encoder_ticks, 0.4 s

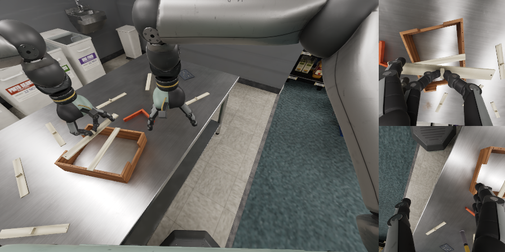R joints 117 0 -98 88 -83 27 87, 481 68 275, 0 0 -100, 0 100 0, 126, tips 0 -75 145, 23 74 147, 0 74 147, -23 74 147. L joints 131 60 -127 110 -83 18 110, 478 372 227, 0 -1 -100, -91 42 0, 2, tips 0 11 145, 23 -78 145, 0 -9 146, -23 -77 145. Torso joints 686. Base. Camera 133 4 650, 66 1 -75, 2 -100 0
3380,2053,928,3045,1104,2358,3036,126,0,-75,145,23,74,147,0,74,147,-23,74,147,3544,2727,603,3303,1102,2257,3300,2,0,11,145,23,-78,145,0,-9,146,-23,-77,145,686,0,0,2048

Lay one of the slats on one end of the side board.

3379,2053,927,3045,1104,2358,3036,126,0,-75,145,23,74,147,0,74,147,-23,74,147,3555,2729,567,3286,1121,2255,3288,0,0,-1,139,23,-78,144,0,9,138,-23,-78,145,686,0,0,2048
